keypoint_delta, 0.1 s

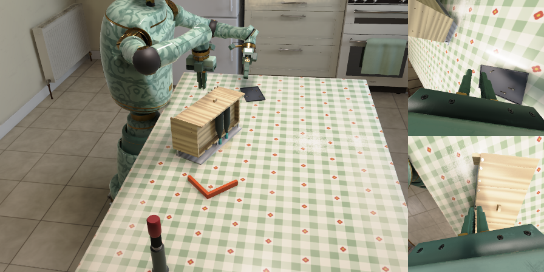R -35 732 1530, 0 100 1, 96 0 -28, 6. L 171 850 1867, -13 76 -64, 4 65 76, 20. Base. Camera 1723, -2 54 84, 100 4 0

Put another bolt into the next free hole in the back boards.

R483502465502501496494501499 L511506501492510520521521517
